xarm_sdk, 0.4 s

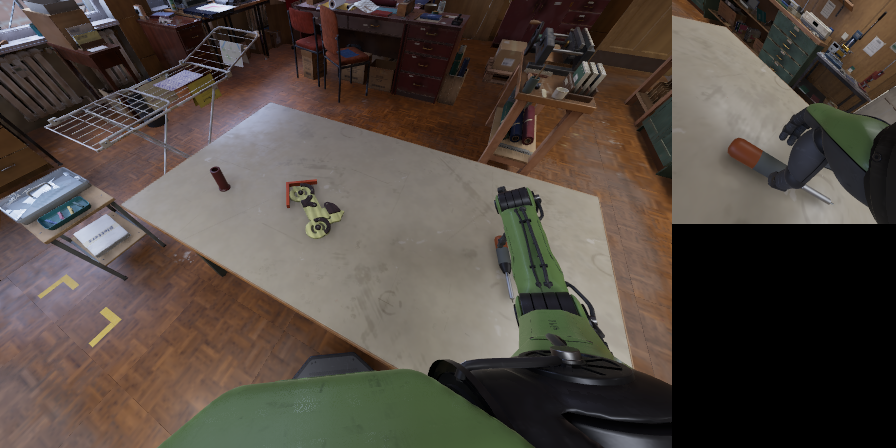R 432 -597 832, -2 -3 -100, -34 -94 4, 54, tips 15 13 125, 24 81 125, 6 81 125, -10 40 66. Base. Head -5 54. Camera 123 -7 1448, 59 -5 -81, -9 -100 0
arm.set_servo_cartesian([432.5, -597.2, 831.8, 177.9, 0.6, -20.0])
arm.set_gripper_position(474)
arm.move_thumb(14.8, 12.8, 124.6)
arm.move_index(23.7, 81.2, 125.4)
arm.move_middle(6.1, 81.4, 125.3)
arm.move_ring(-9.8, 40.1, 66.0)
base.move(0.0, 0.0, 0.0)
head.move(-4.9, 53.9)

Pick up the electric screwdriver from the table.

arm.set_servo_cartesian([432.9, -597.4, 802.7, 179.2, 0.4, -19.2])
arm.set_gripper_position(472)
arm.move_thumb(14.9, 12.5, 124.7)
arm.move_index(23.7, 81.0, 125.3)
arm.move_middle(6.2, 82.0, 125.3)
arm.move_ring(-9.8, 40.1, 66.1)
